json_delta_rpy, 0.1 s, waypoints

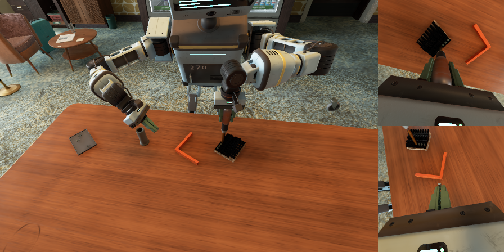R 516 -214 146, 13 63 -77, 98 -19 1, 3. L 477 89 187, 0 0 -100, 1 -100 0, 34. Base. Camera 997 17 717, -66 -11 -74, -10 99 -5

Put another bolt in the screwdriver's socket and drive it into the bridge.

{"right": {"position": {"x": 1.9, "y": 29.9, "z": -6.4}, "rotation": {"roll": -1.2, "pitch": 0.1, "yaw": 0.0}, "grip": 0.00}, "left": {"position": {"x": 0.0, "y": 0.0, "z": -4.7}, "rotation": {"roll": -0.1, "pitch": 0.1, "yaw": 0.4}, "grip": 0.00}, "base": {"forward": 0.1, "left": 0.5, "turn_left": 0.0}}
